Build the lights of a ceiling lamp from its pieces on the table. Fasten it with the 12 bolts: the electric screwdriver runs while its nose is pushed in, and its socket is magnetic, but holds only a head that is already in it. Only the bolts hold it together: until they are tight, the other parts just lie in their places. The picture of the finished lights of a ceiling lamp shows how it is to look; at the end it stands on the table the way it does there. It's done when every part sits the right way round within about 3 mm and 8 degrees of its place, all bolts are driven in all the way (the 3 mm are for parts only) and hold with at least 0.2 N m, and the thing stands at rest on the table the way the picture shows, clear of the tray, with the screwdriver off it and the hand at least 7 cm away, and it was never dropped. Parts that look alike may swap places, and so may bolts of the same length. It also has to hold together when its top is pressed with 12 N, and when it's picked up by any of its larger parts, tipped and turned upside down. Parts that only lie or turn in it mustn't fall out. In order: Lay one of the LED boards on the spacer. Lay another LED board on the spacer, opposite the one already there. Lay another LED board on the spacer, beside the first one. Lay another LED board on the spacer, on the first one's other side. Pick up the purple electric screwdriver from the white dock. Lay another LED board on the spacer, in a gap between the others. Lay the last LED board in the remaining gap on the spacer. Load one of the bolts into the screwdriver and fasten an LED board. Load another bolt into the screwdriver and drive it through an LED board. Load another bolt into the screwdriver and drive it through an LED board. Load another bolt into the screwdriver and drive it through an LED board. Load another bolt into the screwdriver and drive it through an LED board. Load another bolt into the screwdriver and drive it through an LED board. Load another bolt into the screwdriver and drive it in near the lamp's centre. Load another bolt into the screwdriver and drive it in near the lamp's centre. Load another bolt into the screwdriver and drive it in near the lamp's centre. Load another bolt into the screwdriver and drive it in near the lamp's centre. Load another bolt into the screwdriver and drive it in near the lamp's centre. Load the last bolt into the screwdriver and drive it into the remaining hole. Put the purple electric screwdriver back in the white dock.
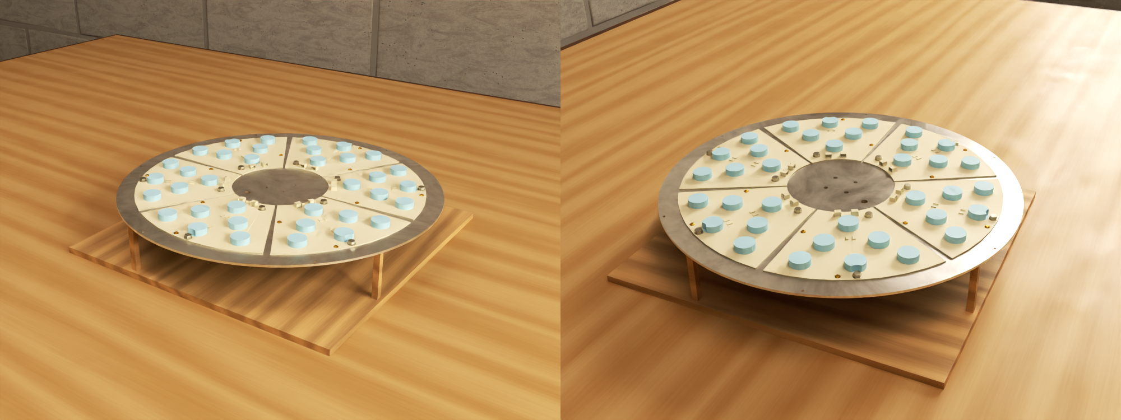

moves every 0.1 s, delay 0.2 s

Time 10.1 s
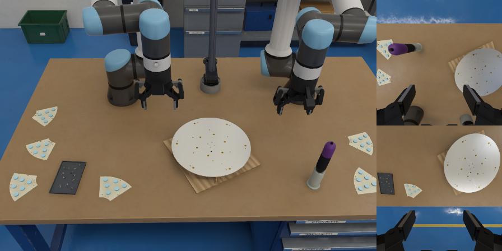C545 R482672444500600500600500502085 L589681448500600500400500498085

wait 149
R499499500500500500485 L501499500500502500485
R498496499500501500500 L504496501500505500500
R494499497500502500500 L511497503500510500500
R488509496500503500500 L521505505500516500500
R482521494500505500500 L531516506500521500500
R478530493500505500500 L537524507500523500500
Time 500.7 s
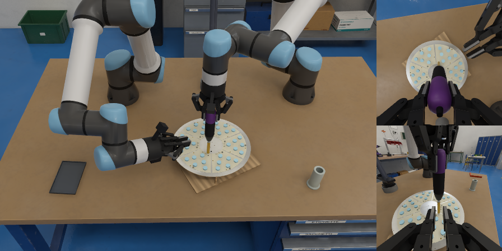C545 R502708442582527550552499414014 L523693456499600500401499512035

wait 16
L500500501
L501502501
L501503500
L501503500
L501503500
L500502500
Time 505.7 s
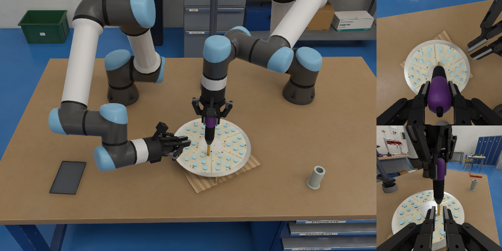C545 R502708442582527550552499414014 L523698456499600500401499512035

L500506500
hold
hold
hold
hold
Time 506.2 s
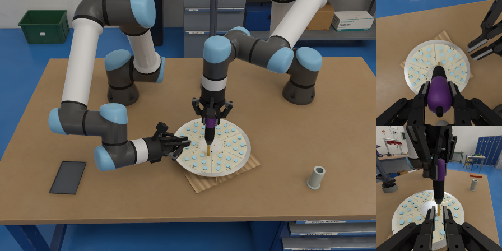C545 R502708442582527550552499414014 L523698456499600500401499512035

hold
hold
hold
hold
hold
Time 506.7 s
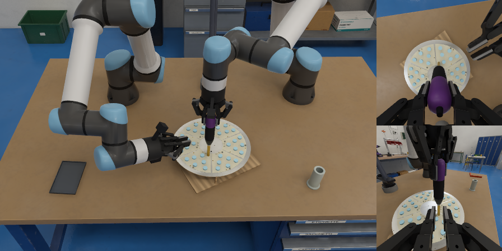C545 R502708442582527550552499414014 L523698456499600500401499512035

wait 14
L500503500
L500501500
L500499501500499500500
L500498501500498500500
L500498500500498500500
L500498500
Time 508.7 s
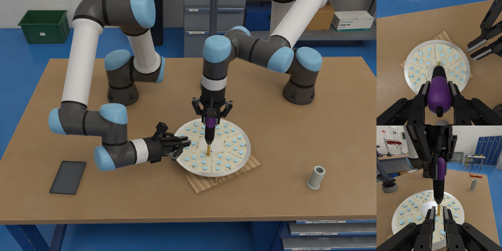C545 R502708442582527550552499414014 L523697456499600499401499511035

L500497500500499500500
L500496500
L500495500
L500494500
hold
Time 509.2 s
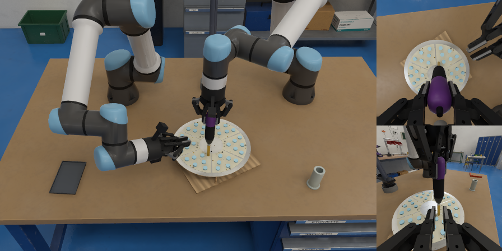C545 R502708442582527550552499414014 L523697456499600499400499509035

hold
hold
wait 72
L501495500
L503489499
L513484497
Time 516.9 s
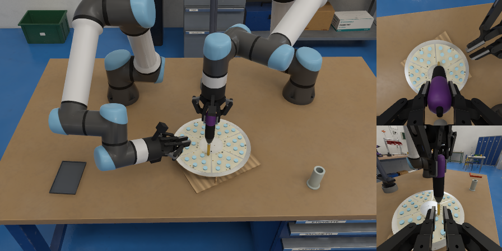C545 R502708442582527550552499414014 L523695456499600499400499509035

L527483494
L539485490
L546489488
L551492488
L552493488
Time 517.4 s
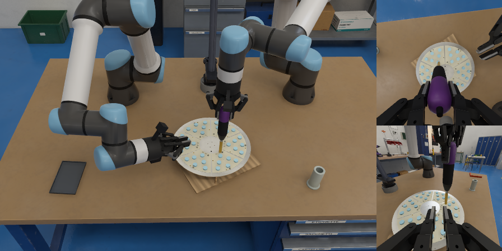C545 R502708442583527550552499414014 L539688452498600499400498509035

L552493487
L551493486
L552494487
L550494488
L550493488
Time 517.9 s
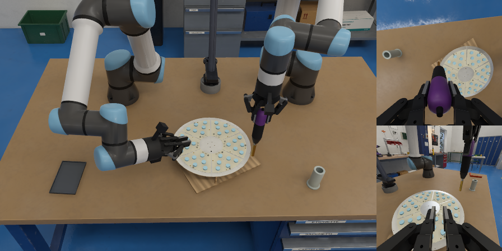C545 R502708442583527550552499414014 L568685445498600500400498509035

L551493487
L552493487500500499500
L552494488
L552494487
L550495487
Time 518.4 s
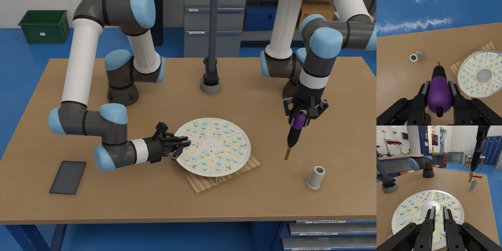C545 R502708442583527550552499414014 L597682438498600500400498509035

L545498489
L538502491
L526505494
L513507497
L504505499
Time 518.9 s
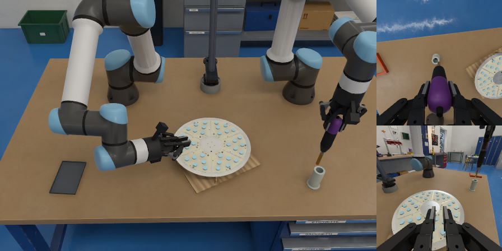C545 R502708442582527549552499414014 L619682433498600500400498509035

hold
hold
L500499499
hold
L500499500
hold
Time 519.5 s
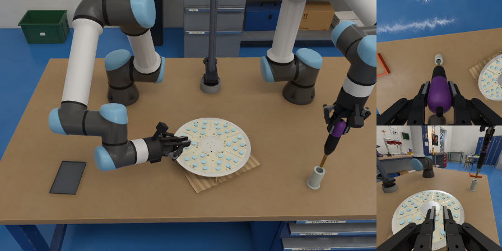C545 R502708442582527550552499414014 L620684433499600500400499509035

hold
L500501500
L500506500
L500511500
L500514500499500500500
L499515500
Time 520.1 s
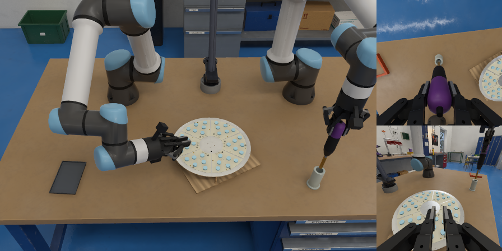C545 R502708442582527550552499414014 L620687433499600500400499509035

L500515499
L500515500
L500516500499500500500
L500515500
L500515500
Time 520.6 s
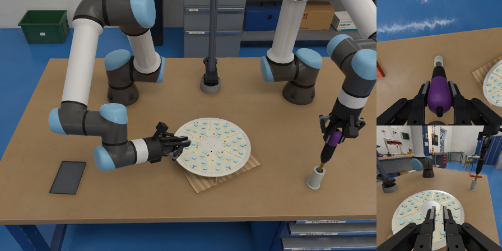C545 R502708442582527550552499414014 L620696433499600498400499509035

L500514500
L500513500
L500512500
L500511500
L500510500
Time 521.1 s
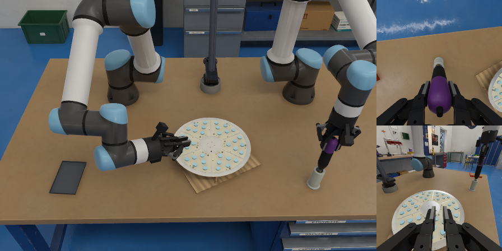C545 R502708442582527550552499414014 L620704433499600498400499509035

L500508500
L500506500
L500504500
hold
hold
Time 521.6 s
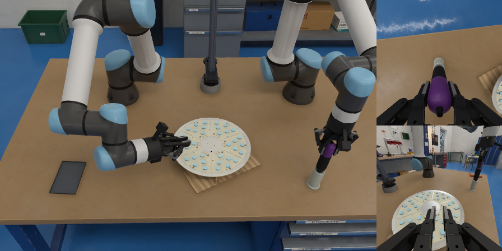C545 R502708442582527550552499414014 L620709433499600499400499509035

L499500499
hold
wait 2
L500502499499500501527
hold
L500501500
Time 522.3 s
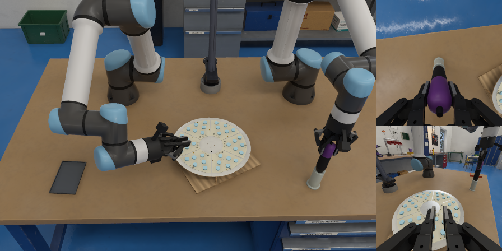C545 R502708442582527550552499414014 L620709433500600499400500509035

L500500501499500500500
L500499501
L500494500
L500487500
L500478500
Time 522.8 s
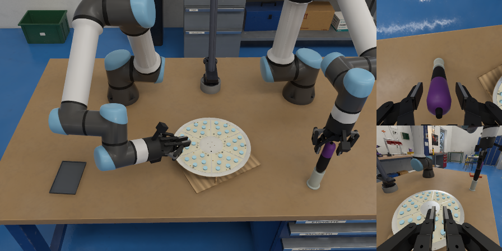C545 R502708442582527550552499414014 L620709433499600498400499509062

L500473499
L500472500
L500476500
L500483500
L500492500
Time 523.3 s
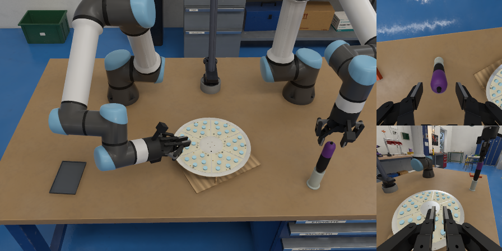C545 R502708442582527550552499414014 L620696433499600498400499509062

L500497500
hold
L500500500
hold
hold
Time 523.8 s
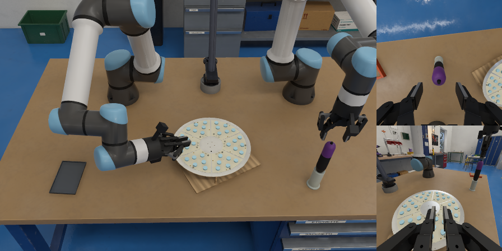C545 R502708442582527550552499414014 L620693433499600498400499509062

hold
hold
hold
hold
hold
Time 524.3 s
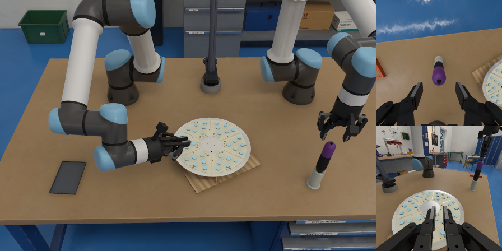C545 R502708442582527550552499414014 L620693433499600498400499509062

done
